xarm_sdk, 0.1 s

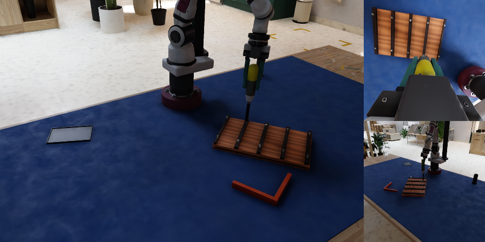R 312 88 180, 13 -16 -98, -77 -64 1, 33. Camera 1036 -634 653, -72 45 -53, 52 85 1
arm.set_servo_cartesian([311.7, 88.1, 180.2, 179.7, -12.0, -50.0])
arm.set_gripper_position(348)

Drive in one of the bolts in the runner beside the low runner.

arm.set_servo_cartesian([311.6, 88.0, 178.3, 179.6, -11.9, -49.9])
arm.set_gripper_position(242)
